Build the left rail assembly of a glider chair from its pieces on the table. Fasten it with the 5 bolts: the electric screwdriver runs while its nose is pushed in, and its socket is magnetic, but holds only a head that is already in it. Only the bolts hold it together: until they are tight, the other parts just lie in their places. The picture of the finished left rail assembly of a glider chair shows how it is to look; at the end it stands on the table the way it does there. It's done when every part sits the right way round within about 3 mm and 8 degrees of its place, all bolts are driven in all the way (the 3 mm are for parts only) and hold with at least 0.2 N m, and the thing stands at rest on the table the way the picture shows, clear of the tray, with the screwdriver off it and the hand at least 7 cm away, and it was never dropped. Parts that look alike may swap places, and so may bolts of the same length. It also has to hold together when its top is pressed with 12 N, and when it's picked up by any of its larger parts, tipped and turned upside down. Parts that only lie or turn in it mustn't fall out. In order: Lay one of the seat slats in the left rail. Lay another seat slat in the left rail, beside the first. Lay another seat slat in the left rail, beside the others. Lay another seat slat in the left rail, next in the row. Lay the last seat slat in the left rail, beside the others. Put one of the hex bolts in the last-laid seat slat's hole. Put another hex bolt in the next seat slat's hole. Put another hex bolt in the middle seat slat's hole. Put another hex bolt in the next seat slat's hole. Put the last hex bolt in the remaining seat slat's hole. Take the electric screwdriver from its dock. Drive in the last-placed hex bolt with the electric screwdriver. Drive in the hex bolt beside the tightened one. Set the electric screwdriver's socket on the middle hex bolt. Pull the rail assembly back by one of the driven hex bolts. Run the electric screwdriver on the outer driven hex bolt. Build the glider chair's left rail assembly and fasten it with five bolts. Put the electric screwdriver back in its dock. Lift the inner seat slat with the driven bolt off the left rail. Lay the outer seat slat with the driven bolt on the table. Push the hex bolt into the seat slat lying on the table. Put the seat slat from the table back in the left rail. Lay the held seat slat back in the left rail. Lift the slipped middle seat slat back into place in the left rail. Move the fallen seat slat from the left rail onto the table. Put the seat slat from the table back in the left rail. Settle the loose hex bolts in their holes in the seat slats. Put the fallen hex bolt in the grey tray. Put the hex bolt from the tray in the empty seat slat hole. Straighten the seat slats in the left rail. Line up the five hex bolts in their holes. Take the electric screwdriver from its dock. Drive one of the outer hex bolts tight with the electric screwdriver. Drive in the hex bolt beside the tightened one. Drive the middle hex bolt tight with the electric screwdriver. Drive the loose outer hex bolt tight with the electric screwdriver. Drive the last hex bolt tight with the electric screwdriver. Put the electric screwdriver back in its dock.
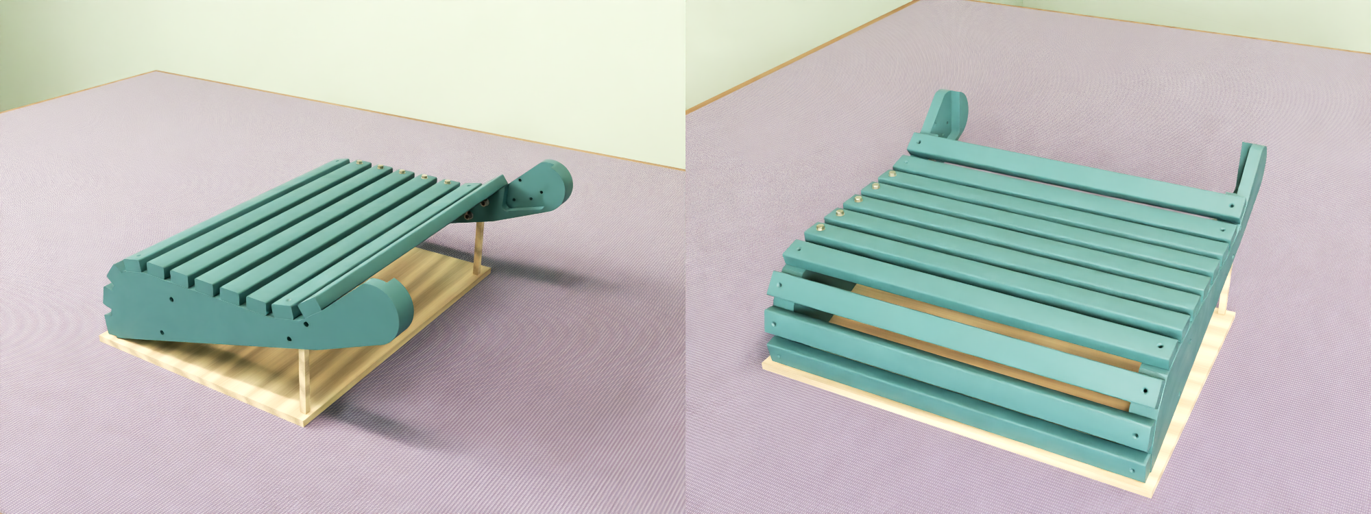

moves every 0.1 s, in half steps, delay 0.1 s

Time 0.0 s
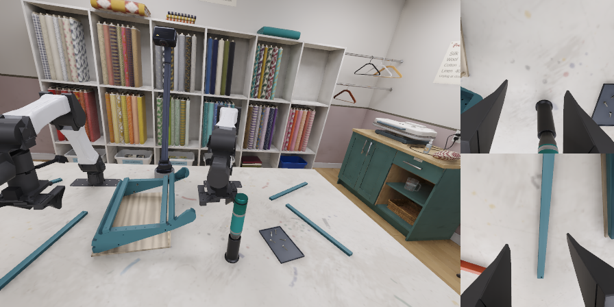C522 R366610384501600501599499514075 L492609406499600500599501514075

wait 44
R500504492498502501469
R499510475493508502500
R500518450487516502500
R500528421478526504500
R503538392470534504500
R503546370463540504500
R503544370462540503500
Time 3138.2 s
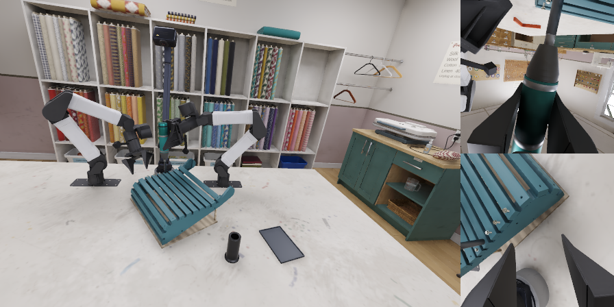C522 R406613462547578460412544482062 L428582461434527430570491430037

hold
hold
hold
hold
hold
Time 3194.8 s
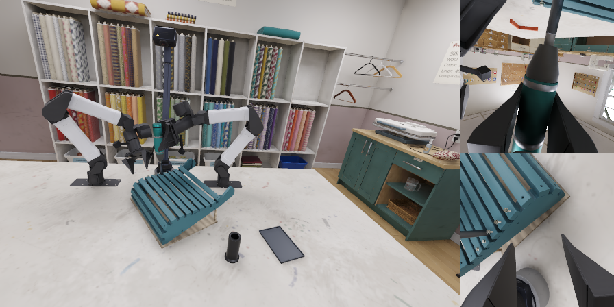C522 R407613462547578460412544482062 L425582456436529429572491431037

hold
hold
hold
hold
hold
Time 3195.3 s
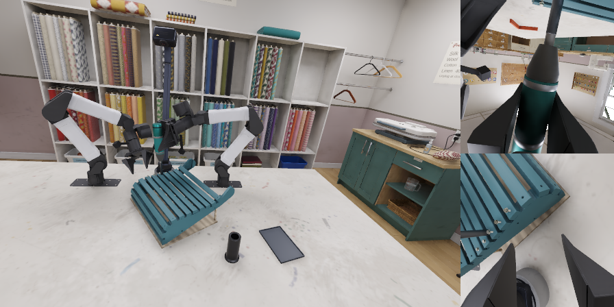C522 R407613462547578460412544482062 L425582456436529429572491431037

hold
hold
hold
hold
hold
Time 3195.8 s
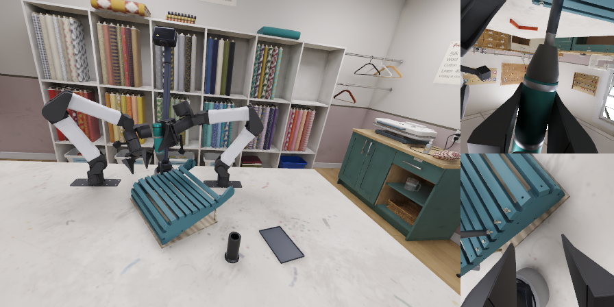C522 R407613462547578460412544482062 L425582456436529429572491431037

hold
hold
hold
hold
hold
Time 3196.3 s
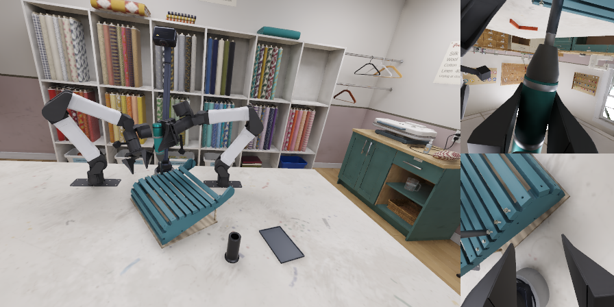C522 R407613462547578460412544482062 L425582456436529429572491431037

hold
hold
hold
hold
hold
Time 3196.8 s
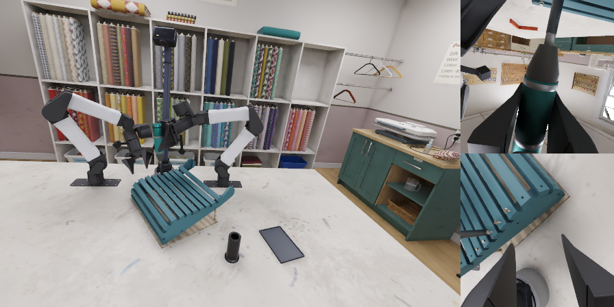C522 R407613462547578460412544482062 L425582456436529429572491431037

hold
hold
hold
hold
hold
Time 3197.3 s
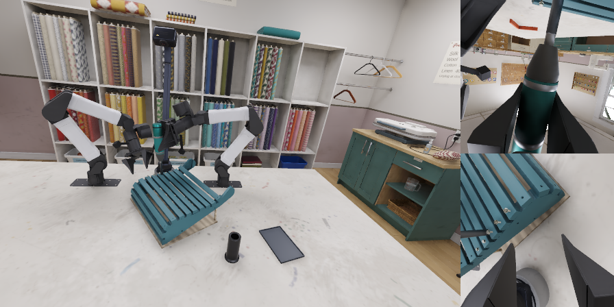C522 R407613462547578460412544482062 L425582456436529429572491431037

hold
hold
hold
hold
hold
